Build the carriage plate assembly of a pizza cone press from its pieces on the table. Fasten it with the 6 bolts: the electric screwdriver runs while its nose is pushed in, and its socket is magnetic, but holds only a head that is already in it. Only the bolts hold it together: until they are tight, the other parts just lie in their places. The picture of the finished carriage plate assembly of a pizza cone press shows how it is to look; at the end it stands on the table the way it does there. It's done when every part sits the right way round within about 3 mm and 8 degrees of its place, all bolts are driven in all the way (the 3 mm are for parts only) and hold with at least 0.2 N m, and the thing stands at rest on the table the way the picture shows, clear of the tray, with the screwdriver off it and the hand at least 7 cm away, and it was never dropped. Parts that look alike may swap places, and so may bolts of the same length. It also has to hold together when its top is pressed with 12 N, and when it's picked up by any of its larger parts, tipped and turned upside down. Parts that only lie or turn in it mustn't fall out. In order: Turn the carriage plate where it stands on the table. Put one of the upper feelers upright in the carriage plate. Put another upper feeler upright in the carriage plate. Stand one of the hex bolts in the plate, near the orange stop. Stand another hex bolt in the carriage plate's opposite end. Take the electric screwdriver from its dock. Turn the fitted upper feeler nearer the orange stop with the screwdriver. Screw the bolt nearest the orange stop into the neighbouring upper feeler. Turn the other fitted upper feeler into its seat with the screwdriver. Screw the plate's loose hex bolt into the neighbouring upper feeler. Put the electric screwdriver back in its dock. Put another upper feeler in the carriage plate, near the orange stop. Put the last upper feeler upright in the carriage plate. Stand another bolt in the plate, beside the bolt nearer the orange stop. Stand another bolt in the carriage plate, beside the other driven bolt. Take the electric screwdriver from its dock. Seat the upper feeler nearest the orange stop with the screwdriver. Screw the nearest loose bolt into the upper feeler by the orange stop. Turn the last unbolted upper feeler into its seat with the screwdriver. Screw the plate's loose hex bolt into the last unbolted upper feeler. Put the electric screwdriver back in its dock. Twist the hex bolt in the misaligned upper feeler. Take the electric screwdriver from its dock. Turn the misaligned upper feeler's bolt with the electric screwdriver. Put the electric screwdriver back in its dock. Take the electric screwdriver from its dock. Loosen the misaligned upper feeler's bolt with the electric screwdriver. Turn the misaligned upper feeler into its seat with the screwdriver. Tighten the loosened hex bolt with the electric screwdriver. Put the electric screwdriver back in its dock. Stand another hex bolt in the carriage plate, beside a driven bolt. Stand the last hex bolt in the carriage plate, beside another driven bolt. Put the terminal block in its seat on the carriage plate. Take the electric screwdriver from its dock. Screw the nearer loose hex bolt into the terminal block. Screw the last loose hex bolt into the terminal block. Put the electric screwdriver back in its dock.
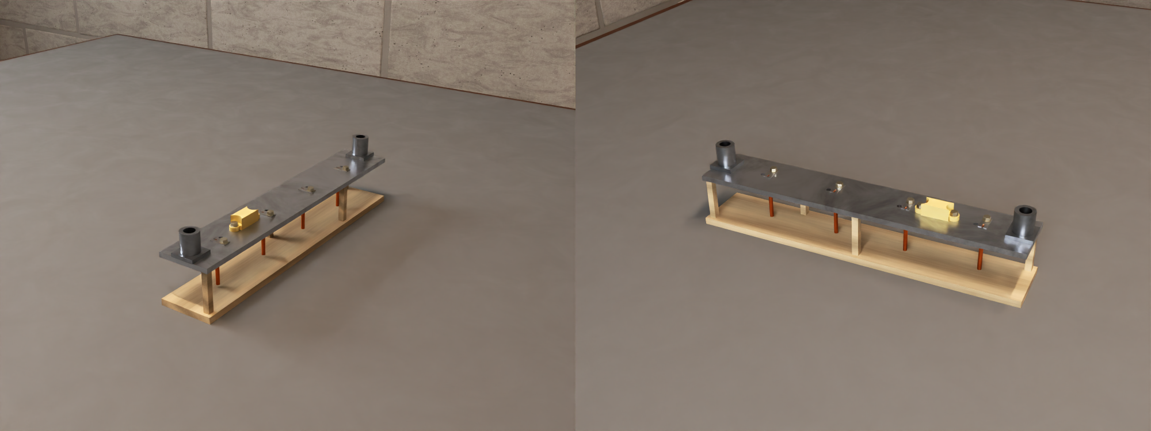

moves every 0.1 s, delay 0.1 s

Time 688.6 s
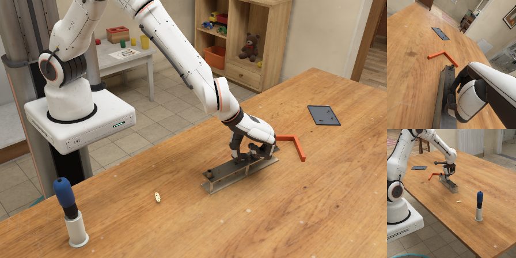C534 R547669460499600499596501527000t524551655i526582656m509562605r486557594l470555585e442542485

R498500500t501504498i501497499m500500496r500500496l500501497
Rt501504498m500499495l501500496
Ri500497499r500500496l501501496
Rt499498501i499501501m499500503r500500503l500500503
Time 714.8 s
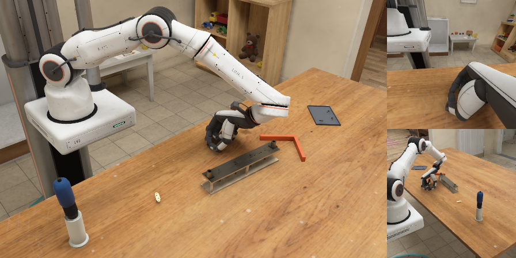C534 R516681494453586479469506595000t524556655i526576656m509562598r486558587l470557579e473576493

R498497500t501503499
R499494500i500498500
R499492500
R499492501
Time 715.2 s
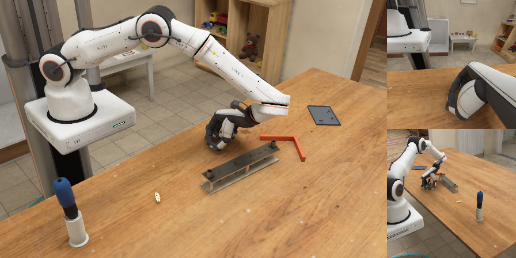C534 R516680494453586479469506595000t525558654i526575656m509562597r486558586l470557578e473575493

R499494501i500498499
R499496500
hold
hold
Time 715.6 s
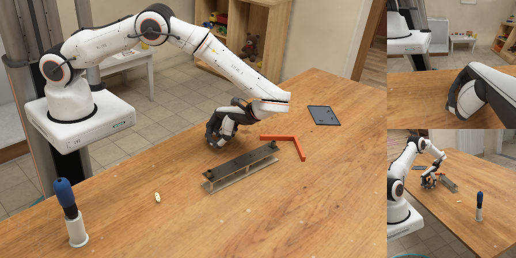C534 R516678494453586479469506595000t525558654i527575656m509562597r486558586l470557578e472574494

hold
hold
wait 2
Ri500499500
hold
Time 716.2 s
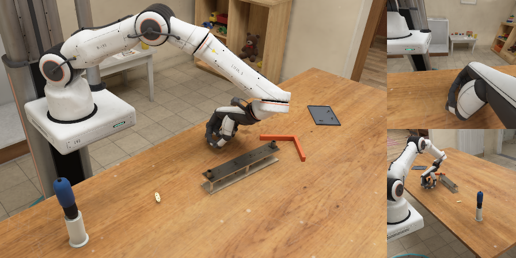C534 R516678494453586479469506595000t525558654i527574656m509562597r486558586l470557578e472574494

hold
Rt500502499
hold
hold
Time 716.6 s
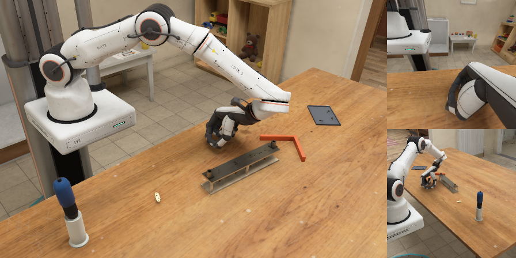C534 R516678494453586479469506595000t525558654i527574656m509562597r486558586l470557578e472574494

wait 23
R498500500
R499501500
R499503500
R500505500499500501500
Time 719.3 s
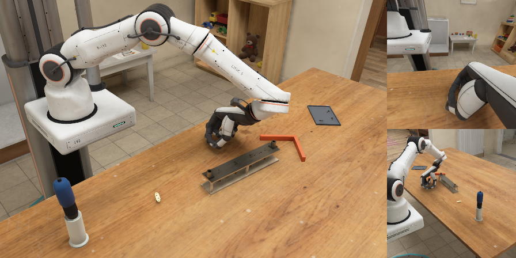C534 R516678494453586479469506595000t525558654i527574656m509562597r486558586l470557578e472574493

R500504500
R499502501
R498501500t500501500
R499500500t500499500i500501500
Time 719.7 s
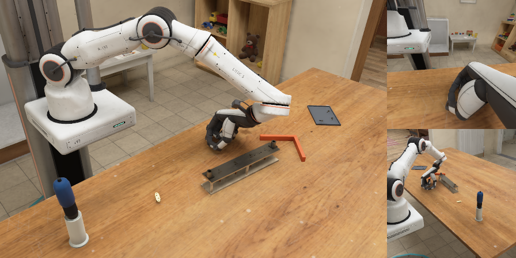C534 R516680494452585478469506595000t525558654i527574656m509562597r486558586l470557578e473576494

Rt500498500i500502500
Rt500497500i500503500
Rt500494500i499507500m500500503r500500503l500500502
hold
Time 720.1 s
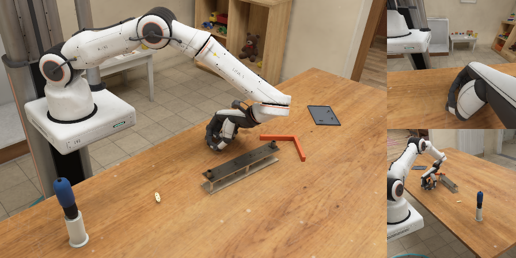C534 R516680494452585478469506595000t525556654i527576656m509562597r486558586l470557578e473576494

Rm500500503l500500502
Rm500500503r500500503l500500502
Rm500500503l500500502
Rm500500503r500500503l500500502
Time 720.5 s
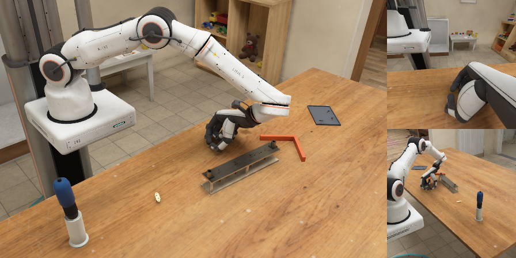C534 R516680494452585478469506595000t524551654i526582656m509562600r486558589l469557580e473576494

Rm500500503r500499502l500499502
Rm500500503r500499502l501499502
Rl501499502
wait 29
R499496500
R499490501
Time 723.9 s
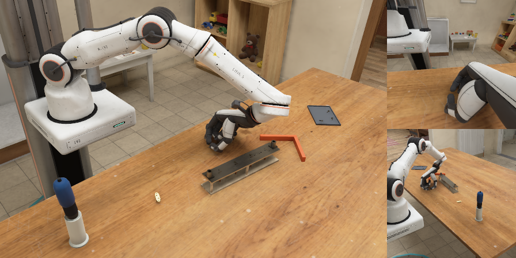C534 R516680494452585478469506595000t524551654i526583656m509561605r486557594l470556585e473576494

R504486503501499500500
R515486506501497500500
R518493506500497500500
R509502504500498500500
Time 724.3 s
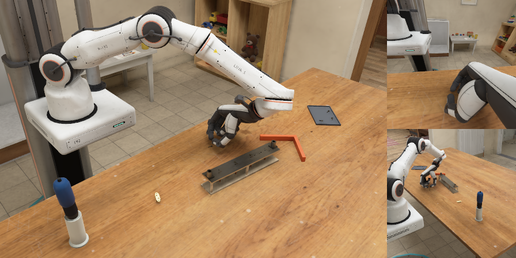C534 R519675495453585478467505594000t524551654i526583656m509561605r486557594l470556585e474577495

R502506502
hold
hold
hold
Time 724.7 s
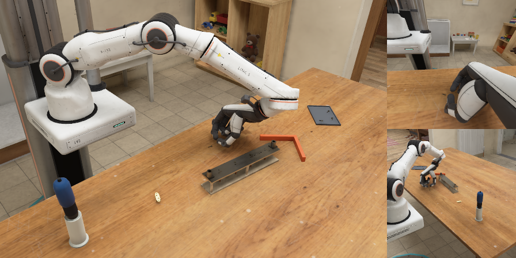C534 R522677496453585478465505594000t524551654i526583656m509561605r486557594l470556585e476581495

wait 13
R498499499500499500500
R497500498500496500500
R495500498500492499500
R492500498499488499500
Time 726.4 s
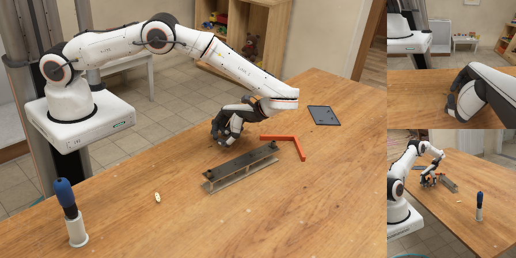C534 R522677496454585476463505593000t524551654i526583656m509561605r486557594l470556585e476581496

R490500497499485500500
R489502497500482500500
R491503498500485500500
R494503499499492500500
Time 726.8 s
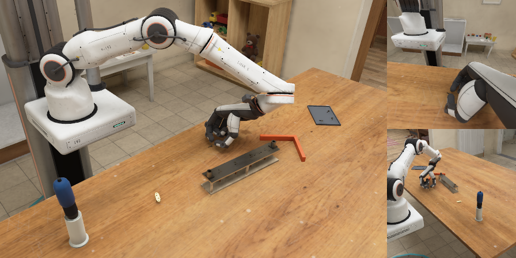C534 R518678494461586467443506582000t524551654i526583656m509561605r486557594l470556585e475578500

R496505499
R498505500
R499505500
R499503500
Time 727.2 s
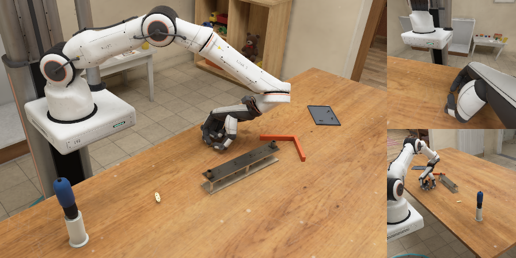C534 R517680493463585463437506578000t524551654i526583656m509561605r486557594l470556585e475578502

hold
hold
Ri500500501
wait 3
R498500501
R498500502500499500500
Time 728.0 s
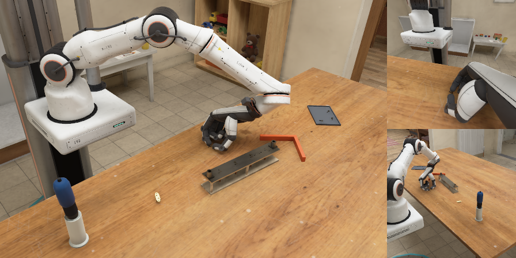C534 R517681493463585463437506578000t524551654i526582657m509561605r486557594l470556585e476578501

Ri499500501
hold
Ri499501501
hold
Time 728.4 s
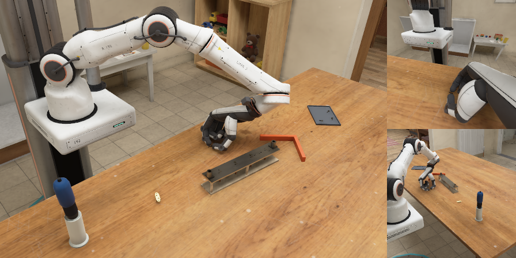C534 R516681494463585463437506577000t524551654i526581657m509561605r486557594l470556585e476578502

hold
Ri499502501
Rt500502500i500498500
Rt500505500i501495500
hold
Rt500504500i501495500
Rt500503500i500496500
Rt500500499i500499499m500500499r500500499l500500499
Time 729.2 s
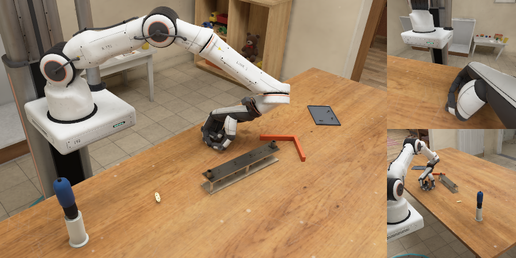C534 R517681494463585463437506577000t525556654i527577657m509561605r486557594l470556585e476578502

Ri500498499m500500496r500501496l500500497
Rm500500495r500500496l500500496
Rt500502499i500498499m500500495r500500496l500500496
Rm500500496r500501497l500501497
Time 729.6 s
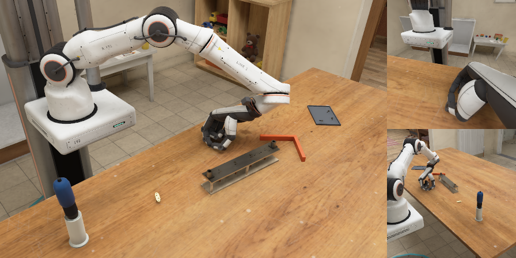C534 R517681494463585463437506577000t524555654i527576656m509562602r486558590l470556582e476578502

Rm500501497r499501497
Rl500501498
R499499500
R499497500m500500499
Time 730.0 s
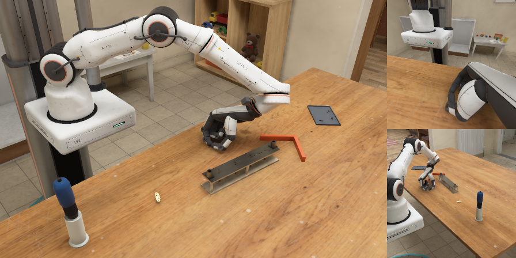C534 R516681494463585463437506577000t524555654i526576656m509562598r486558587l470557579e476578502

R499495500
R498493500
R498492500
R499493499
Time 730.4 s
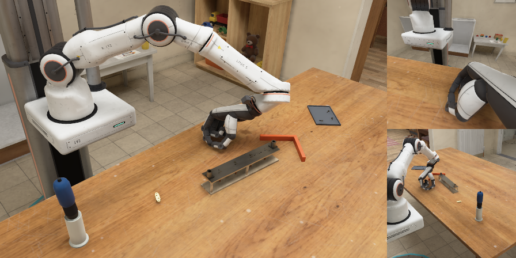C534 R516680494463585463437506577000t524555654i526576656m509562597r486558586l469557578e475577502

R499496499
hold
hold
hold
hold
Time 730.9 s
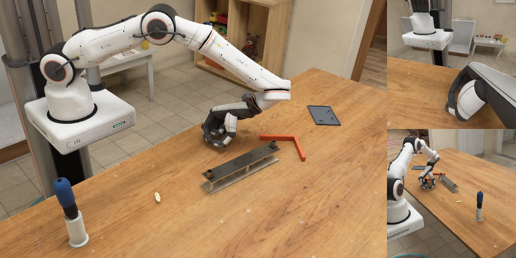C534 R516678493463585463437506577000t524555654i526576656m509562597r486558586l469557578e475576502

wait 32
R499500501
R499502502
R499503502
R498503502t500502500
R498503501
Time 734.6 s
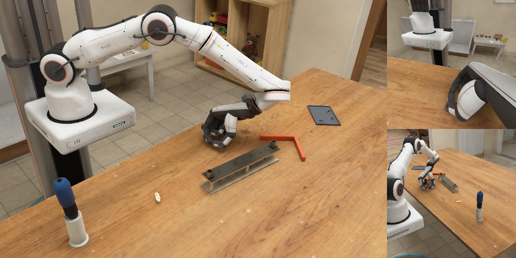C534 R517679494463585463437506577000t524555654i526576656m509562597r486558586l469557578e475577502

R499502500501501499500t500501500i500499500
Rt500500499i500501500
R499499500500500500500t500499499
Rt500498500i500502500
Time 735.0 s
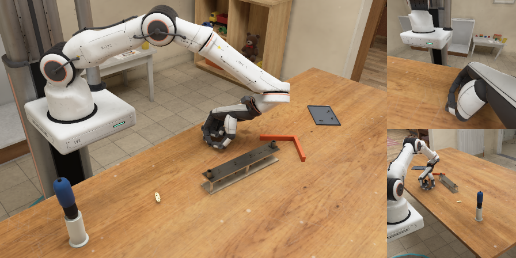C534 R516680494463586464437506578000t524555654i526576656m509562597r486558586l469557578e475577502

Rt500496500i499505500m500500501r500500501l500500501
Ri499505500m500500503r500500503l500500502
Rt500498500i499504500m500498505l501498504
Rt500499501m500498505r500500503l501498504
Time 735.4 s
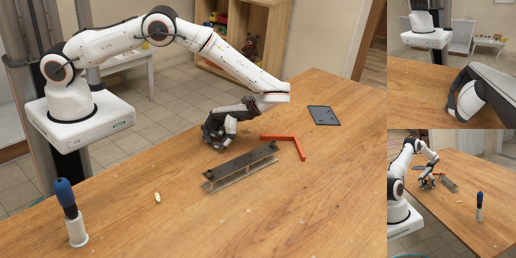C534 R516680494463586464437506577000t524552654i526581656m509562598r486558588l469557579e475577502

Rm499499504r500500503l501499503
Rm499501503r500500503l500500502
Rr500500503l500500502
Rm500501502r500499502
hold
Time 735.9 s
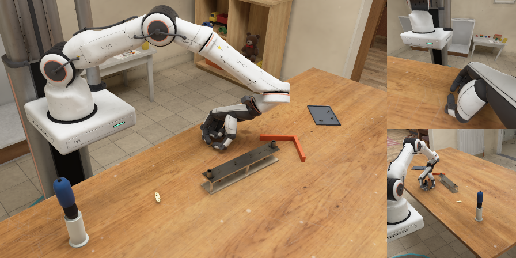C534 R516680494463586463437506577000t524551655i525583657m509561604r486558593l469555584e475577502

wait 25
R499498500
R499493501
R501488502
R508487508500498500500
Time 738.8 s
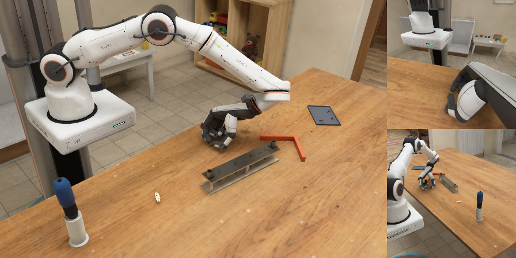C534 R517678495463586464437506578000t524551655i525583657m509561605r486557594l469555585e475577502

R514490512500496500500
R510498509
R503504503
hold
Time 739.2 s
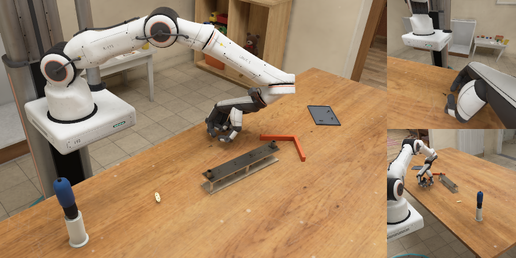C534 R521676498465586462435506575000t524551655i525583656m509561605r486557594l469555585e476579505

R499501500
hold
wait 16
R498499500
R496499498500499500500
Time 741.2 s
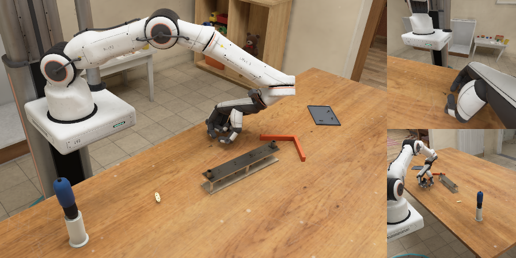C534 R521677498465586462434506575000t524551655i525583657m509561605r486557594l469555585e477580505

R494500496500498500500t500501500
R490502493500497500500i500499500
R488504492500496500500
R491504495
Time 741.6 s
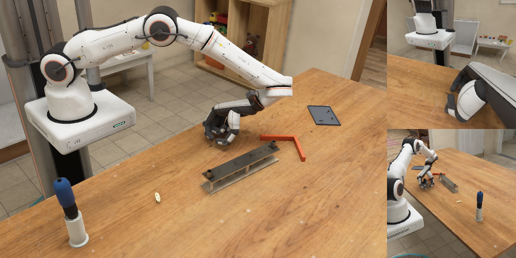C534 R519678496466585461432506573000t524551655i525583657m509561605r486557594l469555585e476578504

R496504498
R498504499
R498504499
R499503500
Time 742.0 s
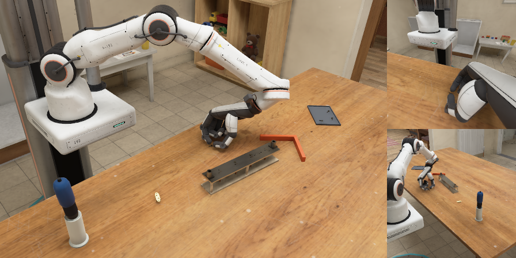C534 R517680494466585460431506572000t524552655i525583657m509561605r486557594l469555585e476578504

hold
R500500501
hold
hold
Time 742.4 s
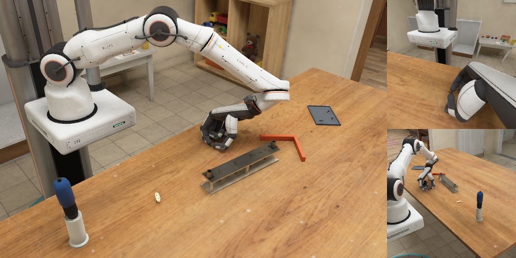C534 R517681495466585461431506572000t524552655i526582657m509561605r486557594l469555585e476578504

Rt500499500
hold
R498499500
R497499500499500499500
hold
R498500500
hold
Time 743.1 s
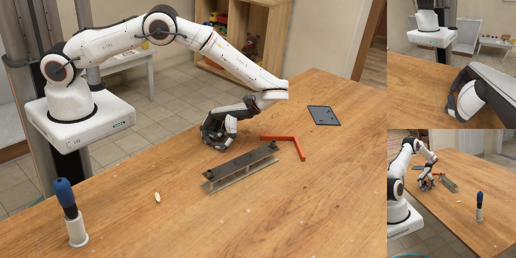C534 R517681495467585460431507572000t524551655i526582656m509561605r486557594l469555585e475577504

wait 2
Rt500501500
Ri500500501
Rt500505500i500495501
hold
Rt500504500i500495500
Rt500504500i501494500
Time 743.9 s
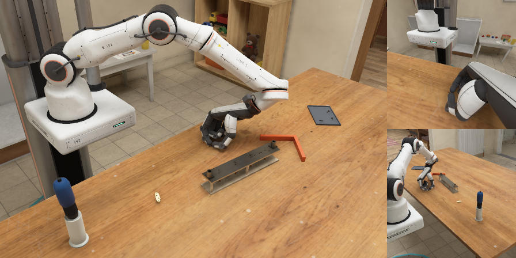C534 R517681495467585460431507572000t524555655i526579657m509561605r486557594l469555585e475577504

Rt500504500
Rt500500499i500499499
Rt500501498i500498497m500500497r500501497l501501497
Ri500498498m500500496r500500496l501501496
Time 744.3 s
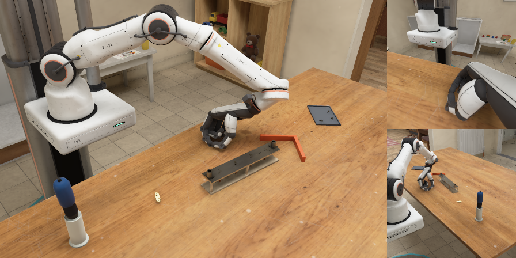C534 R517681495467585460431507572000t524556655i526577657m509561605r486557594l469555584e475577504

Rt500503499i500497499m500500495r500500496
R499499500m500500496r500501496l500501497
R499498500m500500496
R499497500t501503499r500501497l500501498
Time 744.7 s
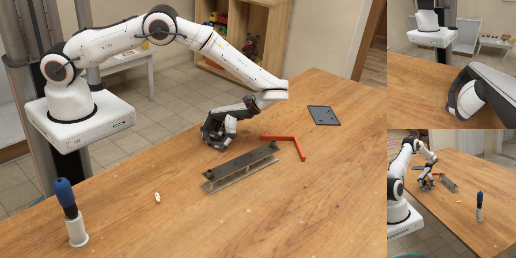C534 R517681495467585460431507572000t524556655i526577657m509562599r486558588l470557580e476577504

R499494500
R499491500
R499491500
R499494500
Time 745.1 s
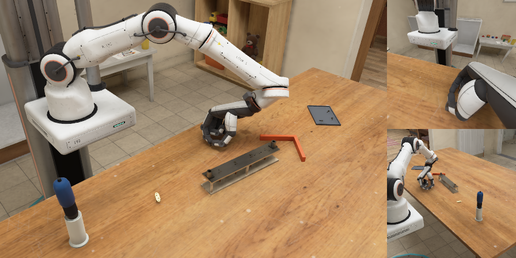C534 R517679495467585460431507572000t525556655i526576657m509562597r486558586l469557578e475576504

hold
hold
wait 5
R499497500
R498494500
